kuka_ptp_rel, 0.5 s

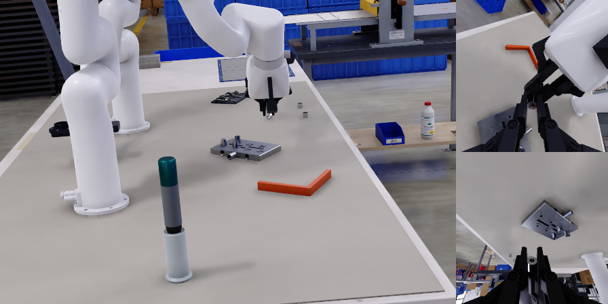R joints -12 3 31 133 42 42 79, 473 -100 149, 0 50 -86, -100 1 1, 15. L joints 21 16 8 125 89 48 -88, 474 -54 153, 0 -87 -50, -71 -35 61, 15. Camera 347 -1870 588, 1 95 -30, 100 -3 -7

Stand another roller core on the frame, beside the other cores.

R: PTP_REL {A1 0.01, A2 0.01, A3 0.01, A4 0.00, A5 -0.01, A6 -0.02, A7 0.05}
R: GRIP(28.2)
L: GRIP(0.1)
